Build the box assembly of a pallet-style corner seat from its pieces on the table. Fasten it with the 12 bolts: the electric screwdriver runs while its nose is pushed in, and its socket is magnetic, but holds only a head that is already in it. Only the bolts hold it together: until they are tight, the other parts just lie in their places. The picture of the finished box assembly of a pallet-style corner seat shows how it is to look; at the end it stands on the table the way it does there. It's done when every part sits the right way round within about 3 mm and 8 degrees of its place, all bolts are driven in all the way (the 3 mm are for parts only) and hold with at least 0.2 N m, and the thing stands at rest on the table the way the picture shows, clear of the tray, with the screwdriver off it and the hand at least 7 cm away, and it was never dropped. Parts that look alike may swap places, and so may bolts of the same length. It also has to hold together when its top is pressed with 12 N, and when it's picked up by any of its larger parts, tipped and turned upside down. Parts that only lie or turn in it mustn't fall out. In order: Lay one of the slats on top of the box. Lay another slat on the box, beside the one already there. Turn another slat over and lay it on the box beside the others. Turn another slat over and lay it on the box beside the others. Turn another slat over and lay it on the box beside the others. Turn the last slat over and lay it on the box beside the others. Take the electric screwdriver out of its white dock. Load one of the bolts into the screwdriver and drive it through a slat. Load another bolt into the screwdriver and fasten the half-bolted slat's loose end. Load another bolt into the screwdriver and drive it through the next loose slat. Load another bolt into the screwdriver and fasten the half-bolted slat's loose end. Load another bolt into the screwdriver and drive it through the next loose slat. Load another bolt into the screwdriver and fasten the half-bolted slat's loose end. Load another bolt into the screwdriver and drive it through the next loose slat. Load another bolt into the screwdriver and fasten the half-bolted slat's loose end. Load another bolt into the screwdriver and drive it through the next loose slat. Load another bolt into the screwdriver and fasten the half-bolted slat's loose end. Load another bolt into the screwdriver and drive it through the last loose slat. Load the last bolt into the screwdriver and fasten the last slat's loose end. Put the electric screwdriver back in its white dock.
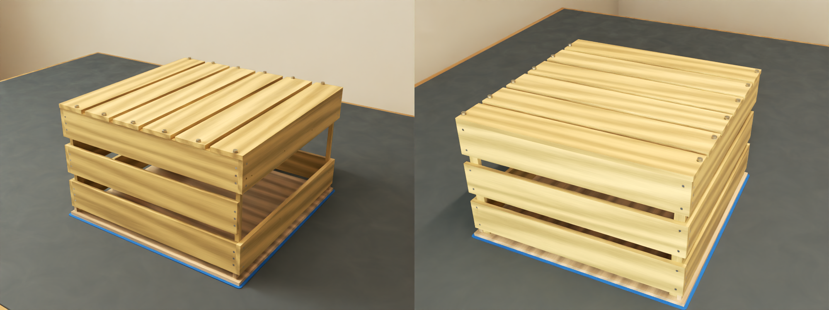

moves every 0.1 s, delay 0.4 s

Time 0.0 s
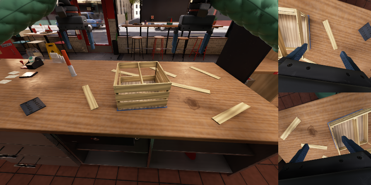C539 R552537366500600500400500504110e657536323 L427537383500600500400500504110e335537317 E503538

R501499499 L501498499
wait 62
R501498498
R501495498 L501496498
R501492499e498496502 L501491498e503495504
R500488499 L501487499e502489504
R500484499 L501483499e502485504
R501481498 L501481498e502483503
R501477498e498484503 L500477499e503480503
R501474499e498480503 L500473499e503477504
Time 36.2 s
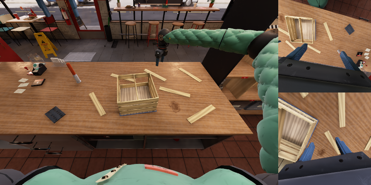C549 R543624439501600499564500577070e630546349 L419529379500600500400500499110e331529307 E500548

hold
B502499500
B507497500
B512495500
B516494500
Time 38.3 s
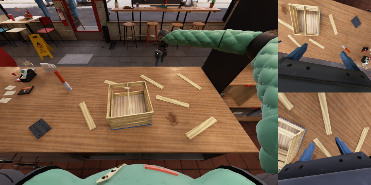C549 R543625439500600499565500576070e629546348 L419529379500600500400500499110e331529306 E500548

hold
hold
hold
hold
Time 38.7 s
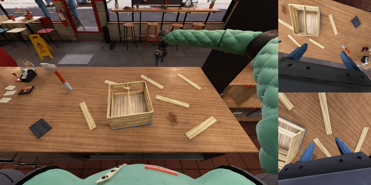C549 R543624440501600499565500576070e630546350 L419529379500600500400500499110e331529308 E500548

hold
hold
hold
hold
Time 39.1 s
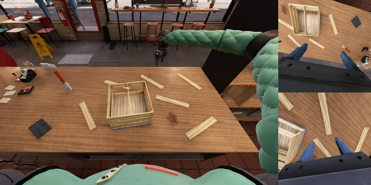C549 R543625440500600499565500576070e629546349 L419529379500600500400500499110e331529307 E500548

hold
hold
hold
hold
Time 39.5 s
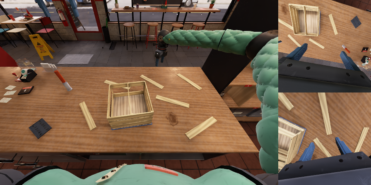C549 R543625440501600499565500576070e630546349 L419529380500600500400500499110e331529307 E500548

hold
hold
hold
hold
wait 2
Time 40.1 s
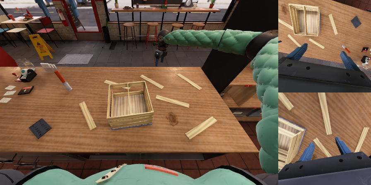C549 R543625440501600499565500576070e630546349 L419529380500600500400500499110e331529307 E500548

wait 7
R501500499 L501500498
R500504500 L499504498e501501501
R499510502 L496510498e497499496
R498520505 L492519497e493497489
R497530508 L489528496500500500460e490498484
R496541509 L484537495
R495543511 L483541495e488518486
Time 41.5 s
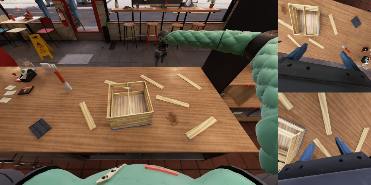C549 R543626441500600499565500576070e629547349 L419530379500600500400500499110e331528306 E500548

R495547511 L483546495
R497547511 L483547495
R497547511 L482547494
R497544511 L482544495e490518485
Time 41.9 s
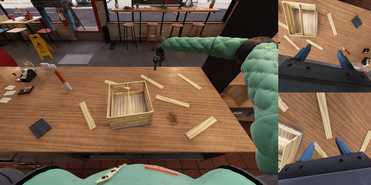C549 R541640445500600499565500576070e625553352 L413544378500600500400500499076e325529298 E500548

R497543509 L482545495
R498540508 L482545495
R498533506 L482546495
R499525504501500501500 L482546495
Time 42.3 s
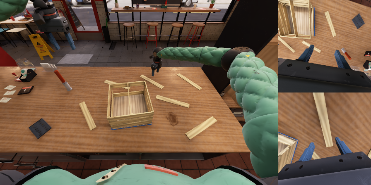C549 R539661450500600499565501576070e617565355 L405565376500600500400500499070e319538289 E500548

R500514502 L482545496e495512489
R501508500 L482546496
R500501500501500500500 L482545495
L482544495501500500500
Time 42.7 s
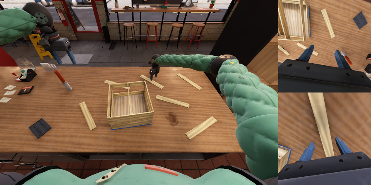C549 R538676453500600499565501576070e609575358 L398583375500600499400500499070e315546280 E500548

R501498499 L484539496
L488530497
L492522497
L496513498
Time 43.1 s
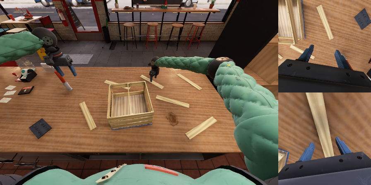C549 R537681454500600500565500576070e607579358 L388606374500600500400500499070e312552273 E500548

L499505499
L500500499
hold
hold
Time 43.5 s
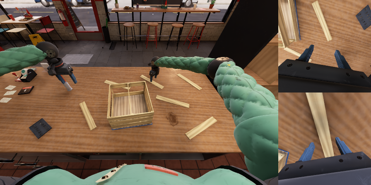C549 R538681454500600500565500576070e608579358 L383619373500600500400500499070e311555268 E500548

hold
hold
hold
hold
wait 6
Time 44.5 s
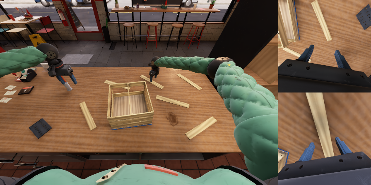C549 R537681454500600500565500576070e607579358 L383620373500600500400500499070e311556268 E500548

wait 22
R501500499500500500487
R501505499
R500510499
R501516499
R501518500500501500500
R501516499
R501510499
R501507499
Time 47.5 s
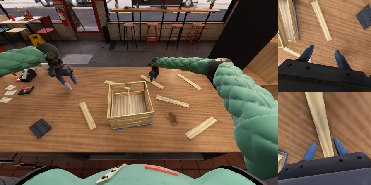C549 R537684454500600500565500576057e606580358 L383620373500600500400500499070e311556268 E500548

R501503499
hold
R501498499501500500460
R501498499501500500460
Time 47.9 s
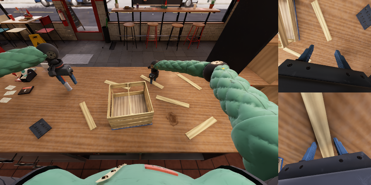C549 R538691454500600499566501575057e604585358 L383620373500600500400500499070e311556268 E500548

R501498499500500500460
R501499499500500500460
R500499499500500500490
R501499498500500500490
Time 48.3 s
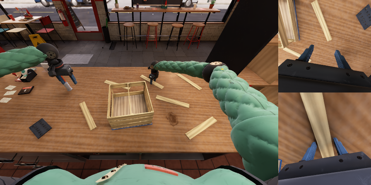C549 R537692455500600500566500575057e604585358 L383620373500600500400500499070e311556268 E500548

R501498498500500500490
R501493498
R500486498500499500500
R498476497500497500500
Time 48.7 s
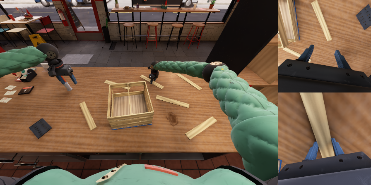C549 R537692455500600500566500575045e604585358 L383620373500600500400500499070e311556268 E500548

R496466495500496500500e498484504
R492456492500493500500
R489451488500490500500
R485450483499488500500
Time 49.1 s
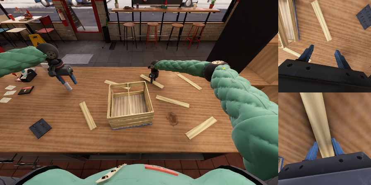C549 R537689454500600500565500576045e605584358 L383620373500600500400500499070e311556268 E500548

R482452481499487501500
R478456477499487501500
R475458474500487500500
R472462471500487500500
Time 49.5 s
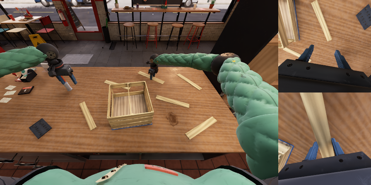C549 R533671450500600501555499583045e610573358 L383620373500600500400500499070e311556268 E500548

R470466470499486500500
R468469468499486500500e488485506
R467473467500487500500 Le503498509
R465475465500487500500e485490506
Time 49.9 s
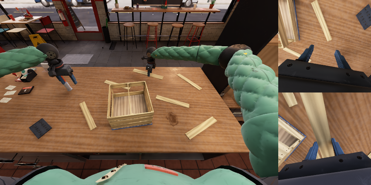C549 R525655442500600500540500591045e614563357 L383620373500600500400500499070e311556268 E500548

R465477465499487500500
R465488463499486500500
R463489464500486501500
R466498466500488501500
